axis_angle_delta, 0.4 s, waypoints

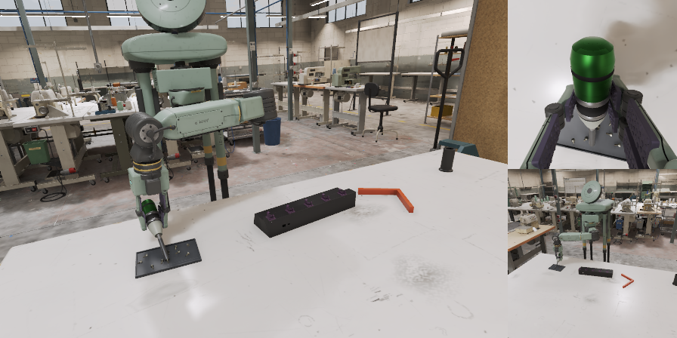R 640 -204 63, -10 -8 -99, -16 98 -6, 37. Base. Camera 1355 -198 429, -87 35 -34, 39 92 -6

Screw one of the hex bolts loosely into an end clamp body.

position: 1.8 9.3 6.0; rotation: -0.30 -0.26 0.92 24.6; gripper: 2.0
base: 0.0 0.0 0.0
